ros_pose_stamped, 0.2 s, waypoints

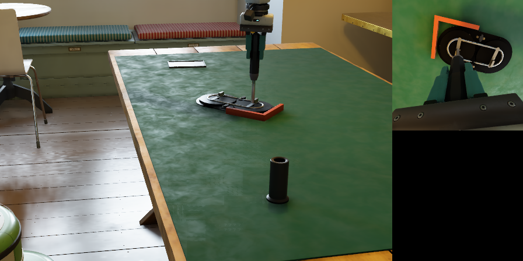R 849 114 175, -1 0 -100, -93 36 1, 28. Base. Camera 332 -1610 578, 18 92 -34, 98 -19 0
pose: {position: {x: 0.8492, y: 0.1139, z: 0.1755}, orientation: {x: 0.565, y: -0.825, z: -0.005, w: 0.005}}
gripper: {position: 0.0277}
base: {forward: 0.0000, left: 0.0000, turn_left: 0.000}

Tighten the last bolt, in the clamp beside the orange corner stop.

pose: {position: {x: 0.8491, y: 0.1140, z: 0.1732}, orientation: {x: 0.564, y: -0.826, z: 0.000, w: 0.000}}
gripper: {position: 0.0000}
